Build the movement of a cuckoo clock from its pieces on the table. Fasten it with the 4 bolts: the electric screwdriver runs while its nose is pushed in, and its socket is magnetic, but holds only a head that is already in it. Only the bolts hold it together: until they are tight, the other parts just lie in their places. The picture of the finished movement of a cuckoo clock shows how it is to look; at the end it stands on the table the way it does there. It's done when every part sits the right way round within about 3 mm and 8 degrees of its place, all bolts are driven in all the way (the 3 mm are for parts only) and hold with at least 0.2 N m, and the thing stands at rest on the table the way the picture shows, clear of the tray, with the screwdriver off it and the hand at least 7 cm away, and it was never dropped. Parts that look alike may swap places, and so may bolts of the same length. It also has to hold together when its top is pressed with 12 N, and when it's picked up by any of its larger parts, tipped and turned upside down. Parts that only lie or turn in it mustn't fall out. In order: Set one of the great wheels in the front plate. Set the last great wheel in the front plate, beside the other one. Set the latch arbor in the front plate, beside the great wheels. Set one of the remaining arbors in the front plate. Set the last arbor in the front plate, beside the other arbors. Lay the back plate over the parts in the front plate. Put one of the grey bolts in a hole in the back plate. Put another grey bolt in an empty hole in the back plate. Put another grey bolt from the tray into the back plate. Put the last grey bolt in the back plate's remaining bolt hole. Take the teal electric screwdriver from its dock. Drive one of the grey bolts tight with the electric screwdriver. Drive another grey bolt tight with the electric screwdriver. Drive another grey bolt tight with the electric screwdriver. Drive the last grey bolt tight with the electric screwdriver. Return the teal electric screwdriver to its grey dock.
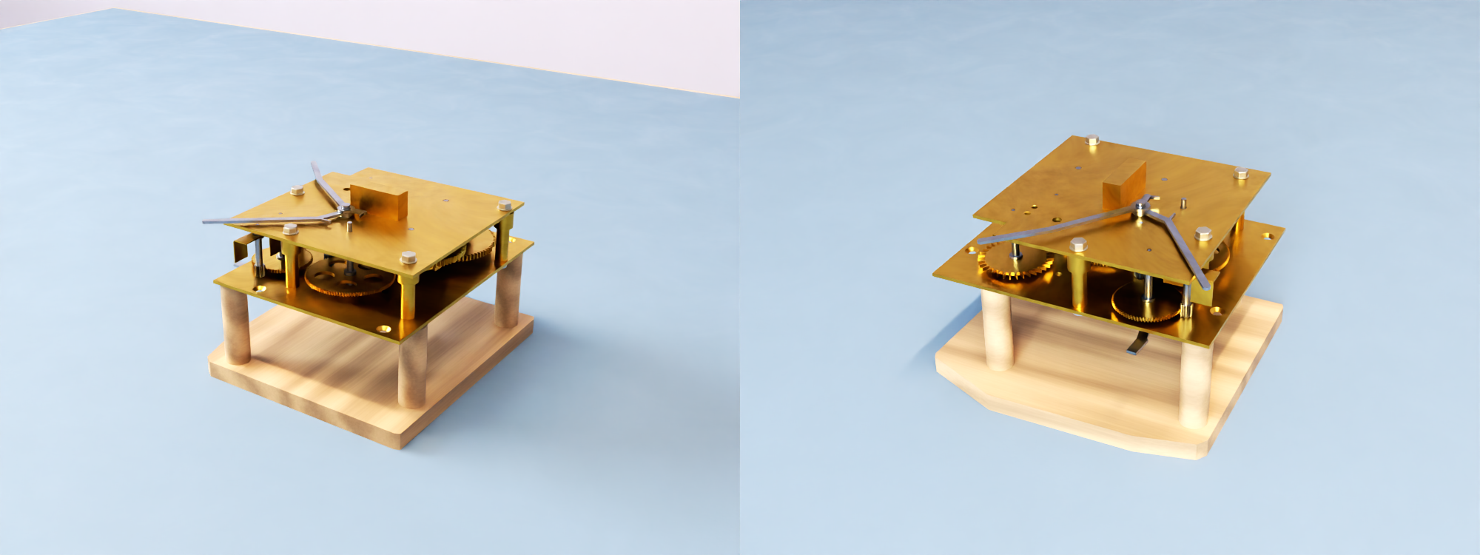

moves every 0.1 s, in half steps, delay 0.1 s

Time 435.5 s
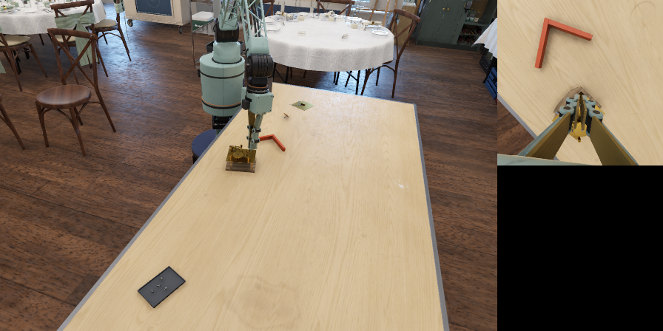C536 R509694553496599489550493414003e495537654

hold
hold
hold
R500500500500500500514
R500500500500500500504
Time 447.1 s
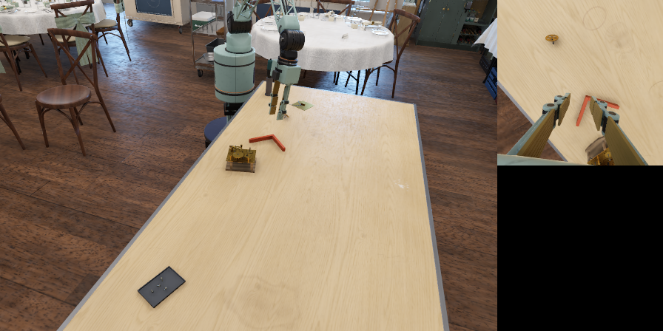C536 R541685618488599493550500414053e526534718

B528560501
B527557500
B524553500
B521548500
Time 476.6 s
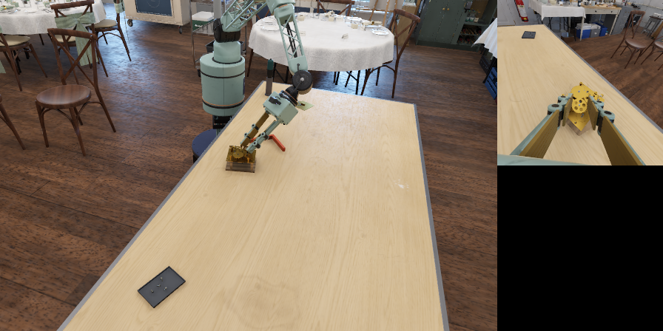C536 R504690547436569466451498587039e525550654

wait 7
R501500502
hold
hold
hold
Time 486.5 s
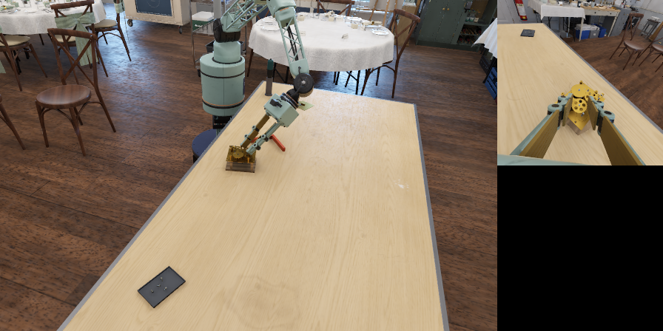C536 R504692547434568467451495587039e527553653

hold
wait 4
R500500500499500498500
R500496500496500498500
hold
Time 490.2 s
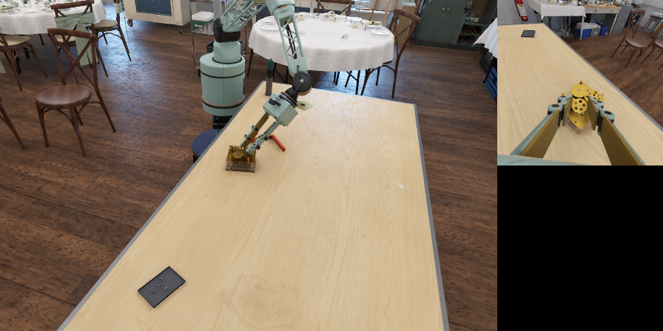C536 R504692547436569466451498587039e526551654

hold
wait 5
R500502500499500498500
R500502500497500497500
R500502500497500497500
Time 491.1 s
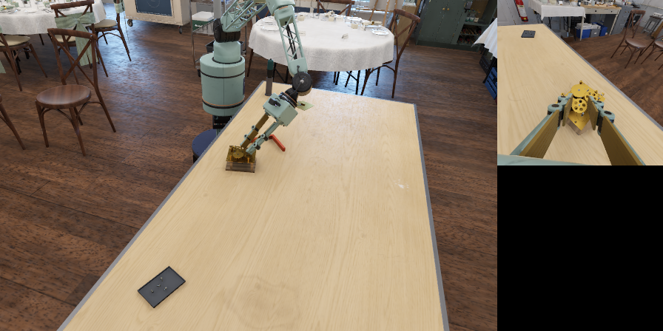C536 R504692547436568465451499587039e525551654

hold
hold
hold
hold
hold
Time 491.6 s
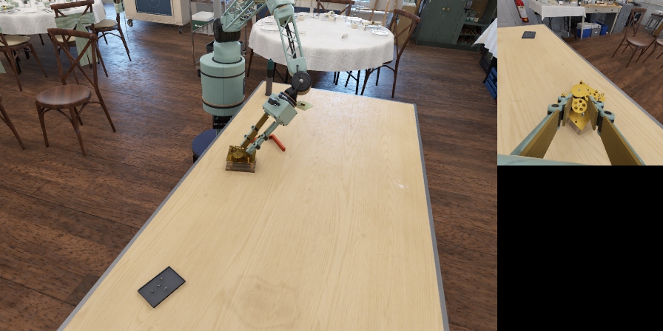C536 R504692547437569464451500587039e525550654

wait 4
R500498500501500502500
R500496500503500503500
R500496500504500502500
hold
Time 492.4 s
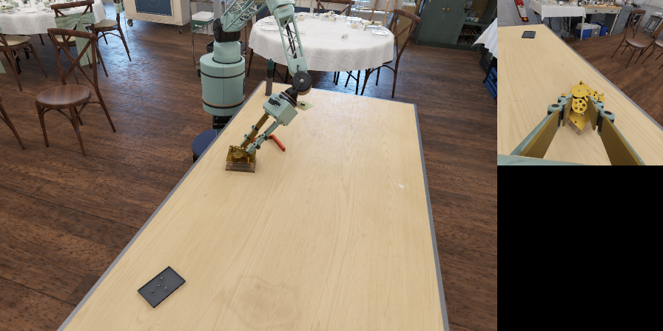C536 R504692548436569466451498587039e525551654

R499498498500500500500
hold
hold
hold
hold
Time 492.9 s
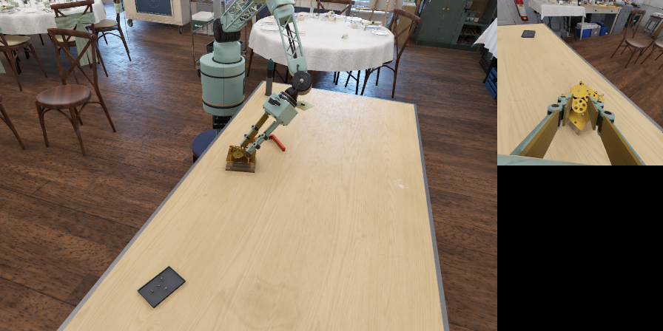C536 R504692547436569466451498587039e525551654

hold
hold
R503500500
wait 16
R500504500
R500506500
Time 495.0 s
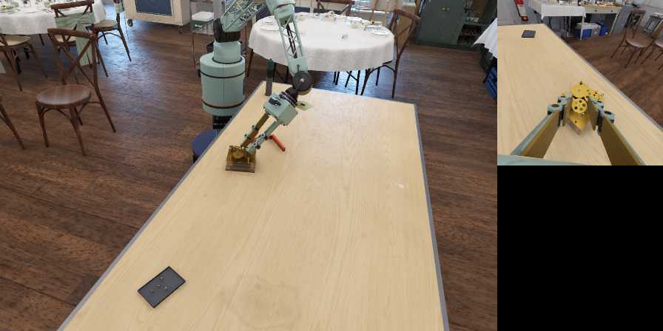C536 R504692547436569466451498587039e526551654

R500506500
hold
hold
hold
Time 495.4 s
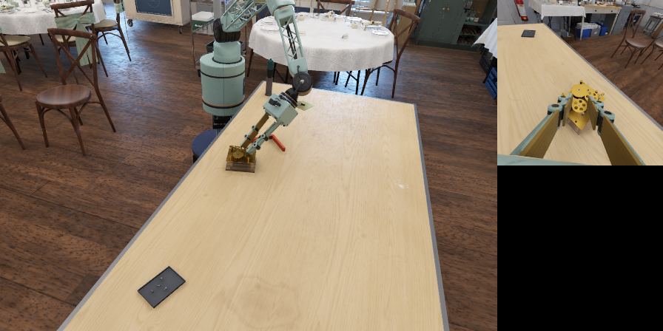C536 R504692547436569466451498587039e526551654

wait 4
R500502500501500502500
R500502500504500502500
R500502500504500502500
hold
hold
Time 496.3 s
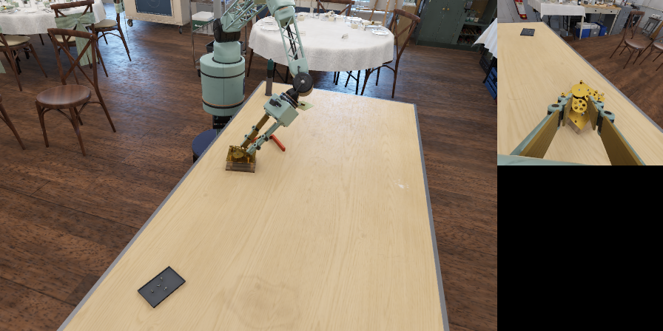C536 R504692547435569467451495587039e526552653

hold
hold
hold
hold
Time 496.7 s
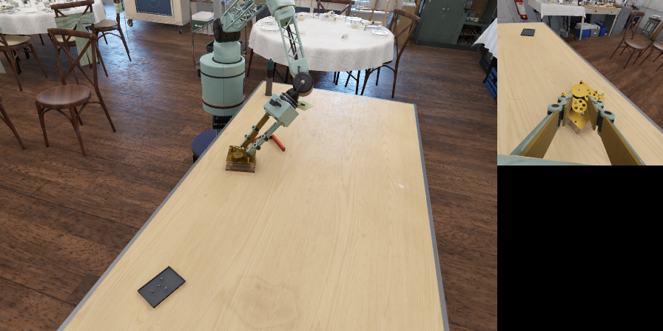C536 R504692547435569467451496587039e526552653

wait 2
R500500500
R500496500499500498500
R500494500496500498500
hold
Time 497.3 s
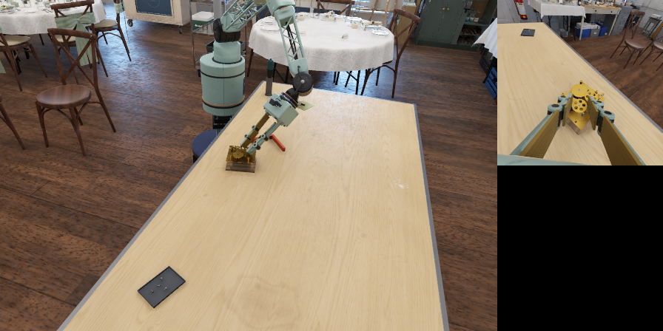C536 R504692547436568466451497587039e526551654

R500498500499500498500
hold
hold
hold
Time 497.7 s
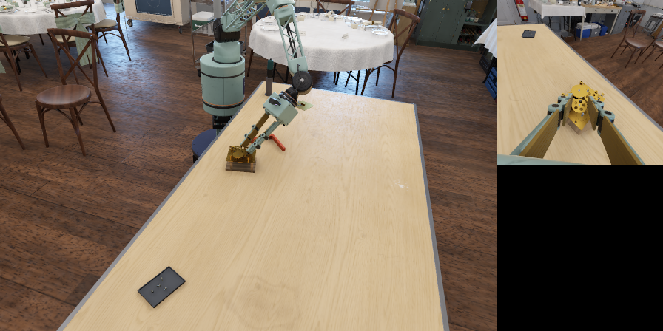C536 R504691547436569466451498587039e525551654

R500494500
R501478502
R503462503
R501454502
R500460500
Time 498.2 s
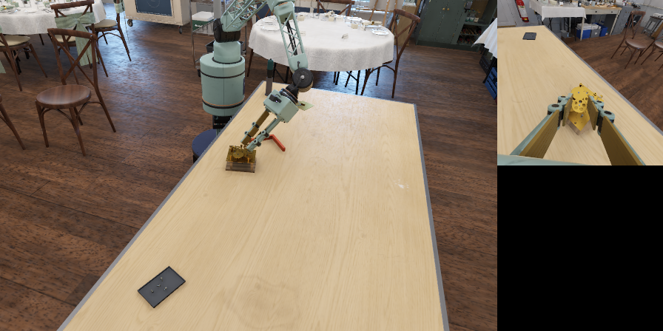C536 R505686548436569465451498587039e525546657

R500478500
hold
hold
R500500500498500501500
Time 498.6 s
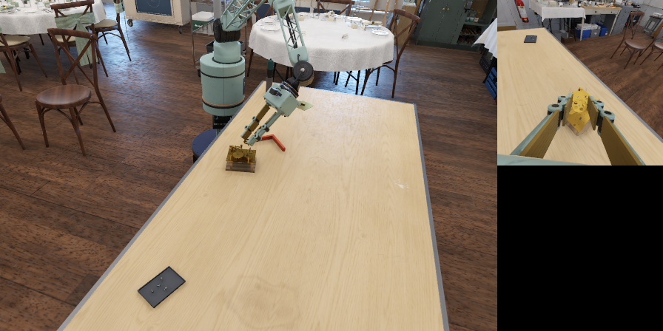C536 R504682548436569466451498587039e524545658

hold
R500500500
hold
R504500492
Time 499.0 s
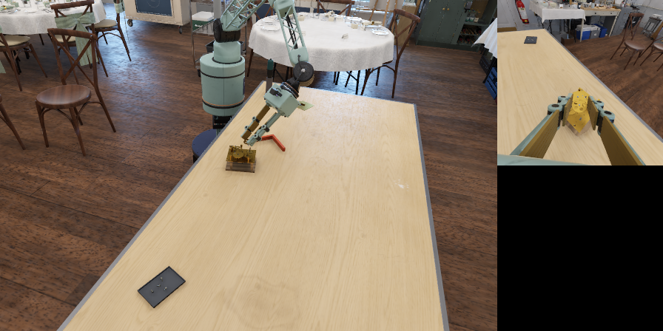C536 R505682548436568465451498587039e524545658

R514500473
R523502452
R531500437
R531498435
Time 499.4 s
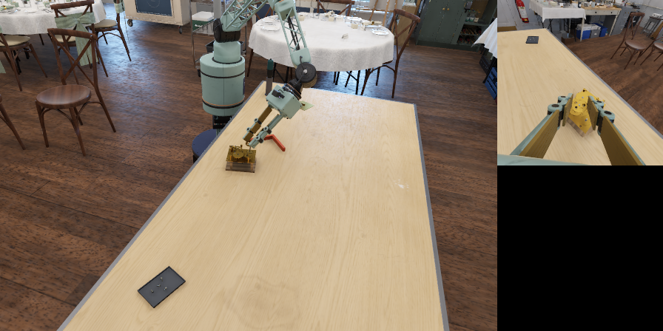C536 R508682541436569467452497588039e526553653

R527500441
R518502459
R509500480
hold
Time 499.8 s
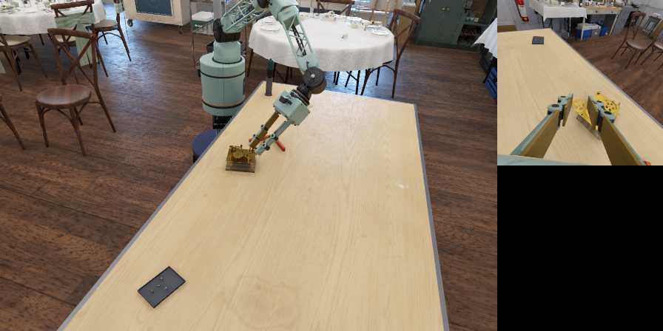C536 R513682530435569467452497588039e528561649

R498498501
hold
hold
hold
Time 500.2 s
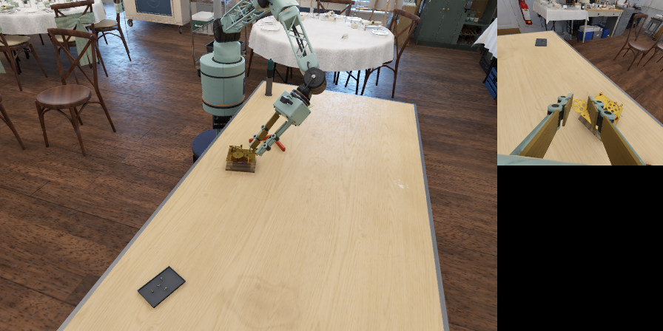C536 R513682530436568465451498587039e528560650

hold
hold
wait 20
R507500502500502497500
R528500505497506487500
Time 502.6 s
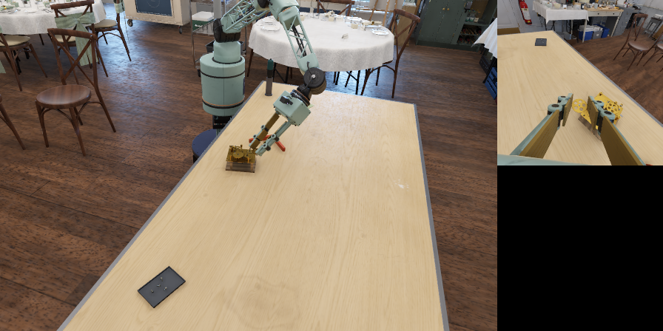C536 R514682530436569466452499588039e528560650

R549500509494512477500
R560500512493518464500
R563510513493524454500
R559522511495530447500
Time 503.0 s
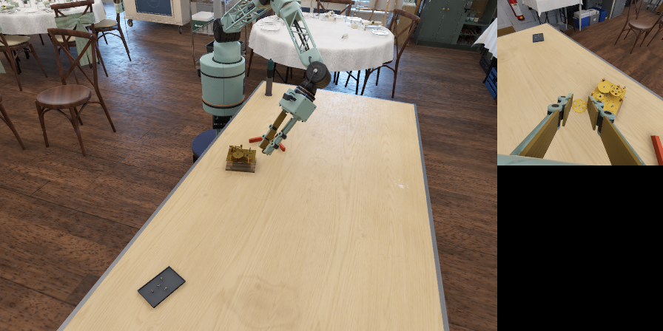C536 R526683532448580469466514593039e528556652

R550538507498534444500
R531556503501534445500
R514566501502532446500
R503568500501530452500
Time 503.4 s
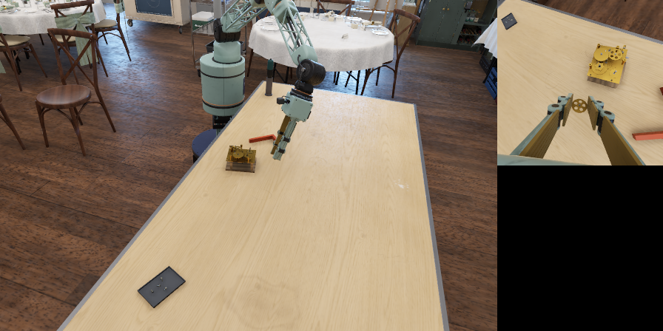C536 R534694534473594477498523597039e521557649

R500562500504526461500
R500552500504516473500
R498538501503508485500
R498520501
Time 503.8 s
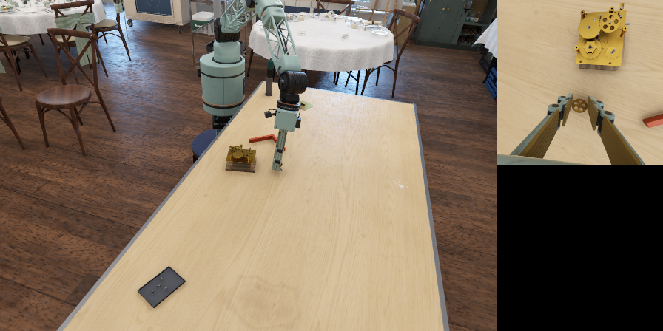C536 R535706534489598482515520597039e514560645

R500506500500500497500
hold
hold
hold
hold
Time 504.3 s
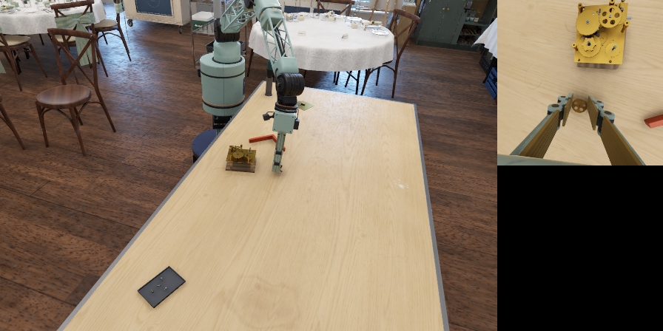C536 R535706534490598482516519597039e513560644

hold
hold
R500502500
R500504500
R500504500
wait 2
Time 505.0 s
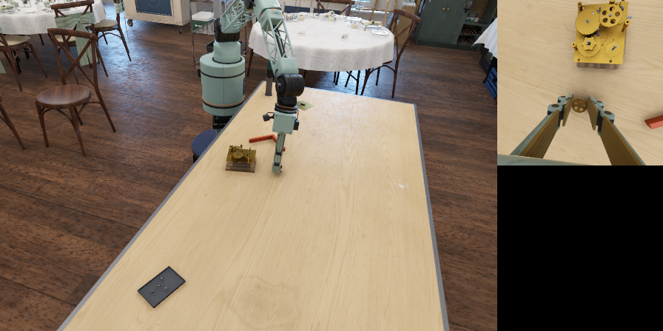C536 R535707534490598482516519597039e513561644

hold
hold
hold
hold
hold
hold
hold
hold
hold
hold
hold
R500502500
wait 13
R500502500
hold
hold
hold
hold
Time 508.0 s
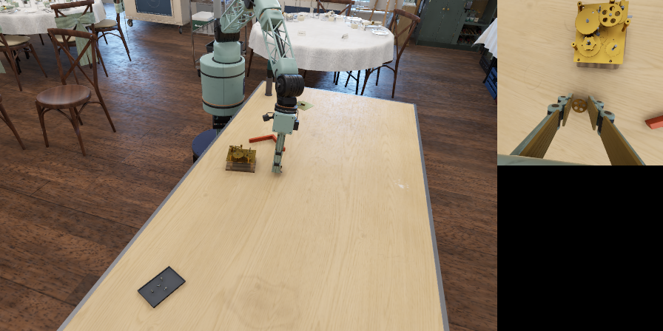C536 R535707534491598482516519597039e513561644

hold
hold
hold
R500502500500500500517
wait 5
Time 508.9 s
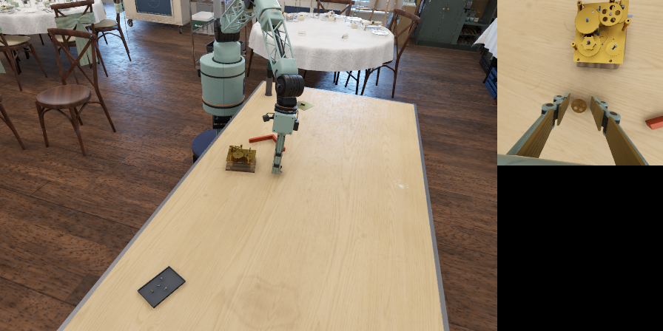C536 R535708534491598482516519597056e513561644

hold
hold
hold
hold
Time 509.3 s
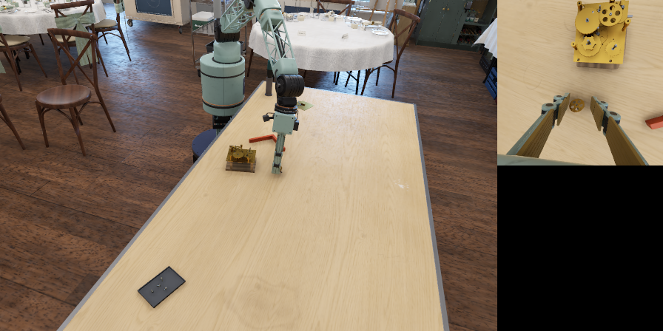C536 R535708534491598482516519597056e513561644

hold
hold
hold
R500490500502502499500
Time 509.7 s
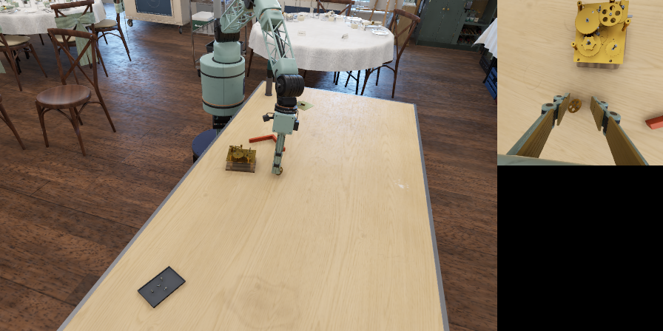C536 R535708534491598482516519597056e513561644

R500478500503504495500
R497472500511510488500
R494476499516516482500
R493482498519518479500
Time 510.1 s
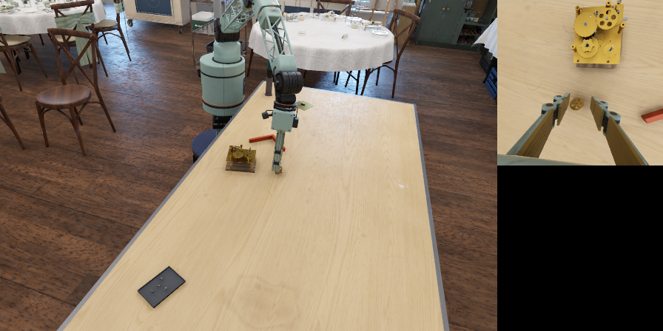C536 R534703534495599487522514597056e509561643

R494480499517518480500
R496486498514512486500
hold
R500502500
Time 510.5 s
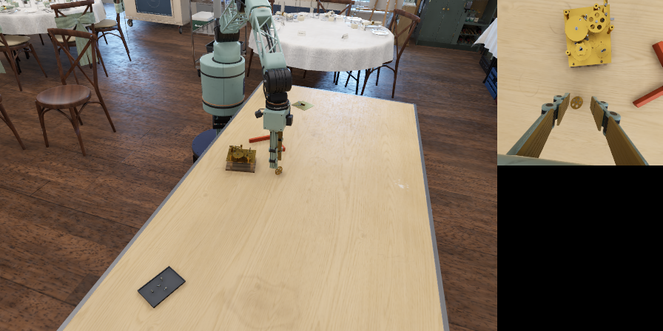C536 R533699534505600497533501594056e504564640

hold
hold
hold
hold
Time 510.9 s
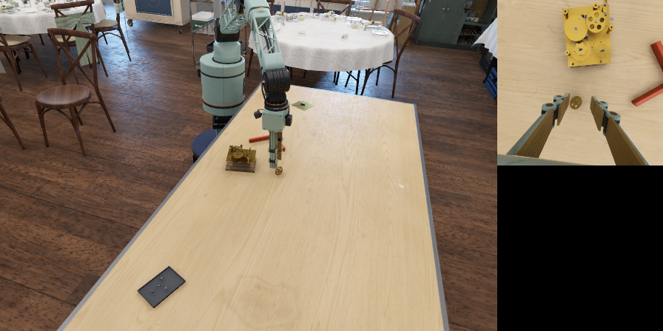C536 R533699534506600498533500594056e504564640

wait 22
R500504497503492500500
R502510490506478501500
R502514483508464501500
R502516483511456501495
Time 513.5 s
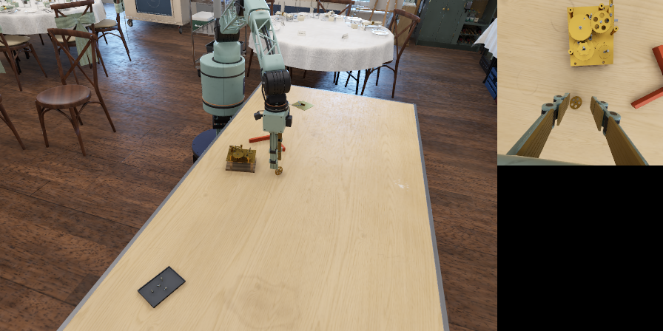C536 R534701533506600501523498597056e504572636

R503518482511454501500
R504520483511454501500
R503520487510462499500
R502526493507474496500
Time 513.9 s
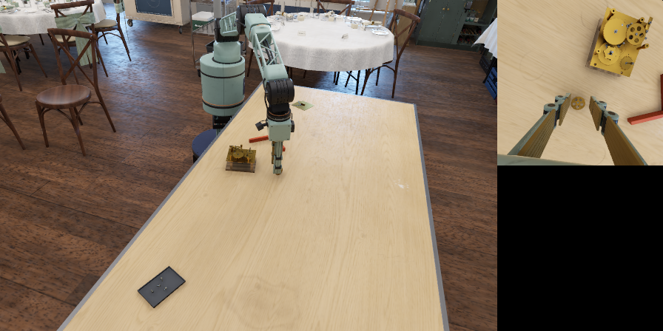C536 R534704529503599511489489599051e506592630

R500522497503486497500
R500510500502494499500
hold
hold
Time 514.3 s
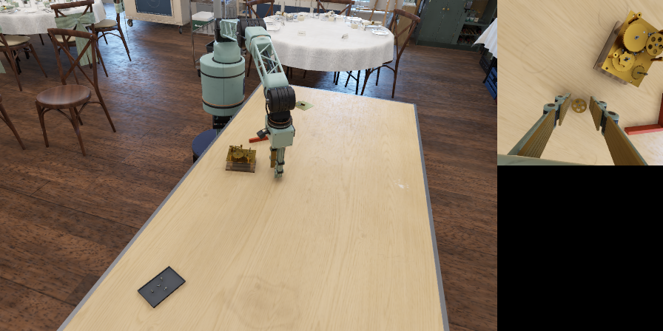C536 R534707529503599514479487597051e506598628

hold
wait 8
R502502499
R502504499
hold
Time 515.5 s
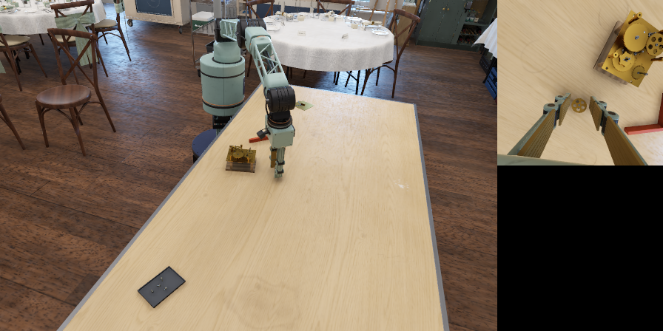C536 R534707529503599514479487597051e506598628

hold
hold
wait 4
R500500500500498500460
R500500500500498500460
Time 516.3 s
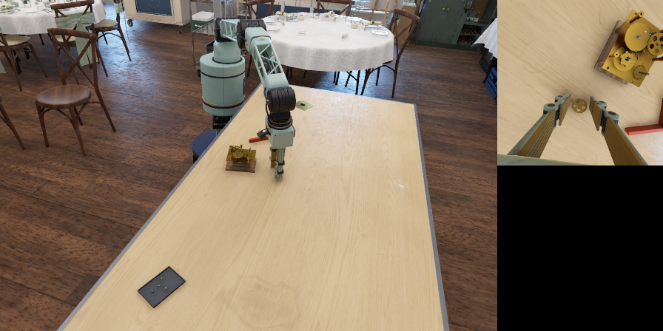C536 R534707529503599514479487597051e506598628

R500500500500500500460
hold
R500500500500500500460
hold
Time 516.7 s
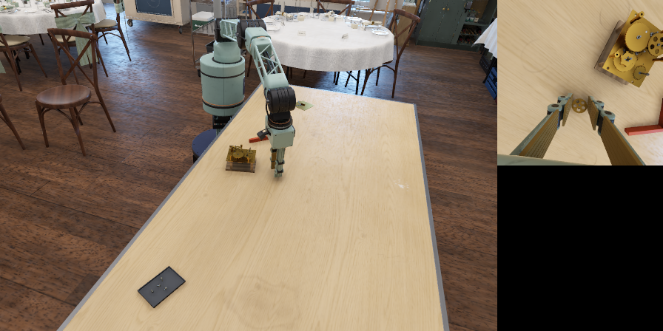C536 R534707529503599514479487597039e506598628

hold
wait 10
R500492500
R500474500
R500456500
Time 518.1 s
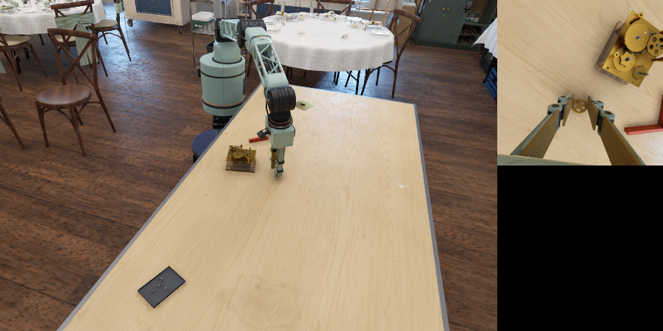C536 R534705529503599514479487597039e506597628

R500452500
R498464501
R498482501
R500496500
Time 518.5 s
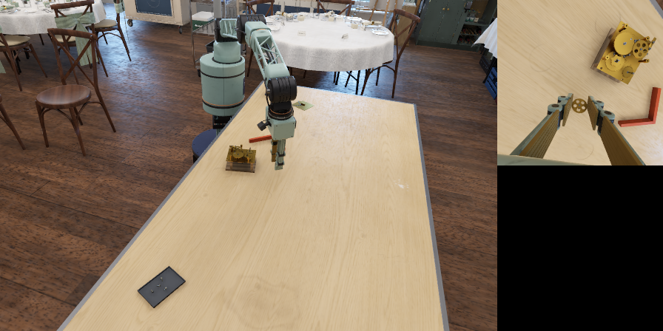C536 R534697529503599514479487597039e505593629

hold
hold
hold
hold
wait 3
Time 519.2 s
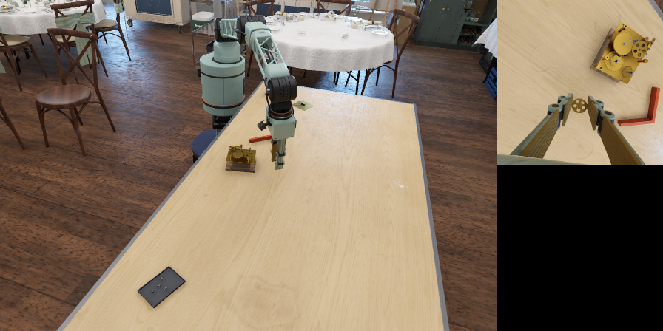C536 R534697529503599514479487597039e505594629

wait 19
R500500500498502501500
R501500507494508502500
R501500517488514502500
R500500521483518501500
R500504521478524502500
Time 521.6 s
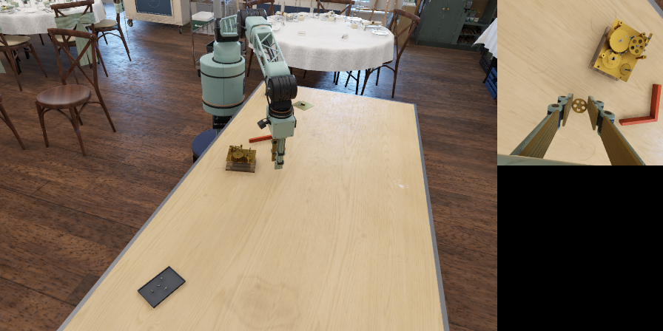C536 R534698531503600509486491599039e506579634

R498508520474528503500
R499514514472530500500
R501522507470532499500
R501528502477524498500
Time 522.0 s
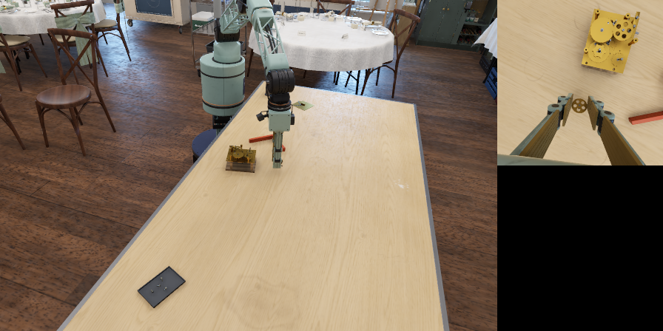C536 R534701534502599490508510599039e506558643

R501530502486514499500
R499522498494508499500
hold
hold
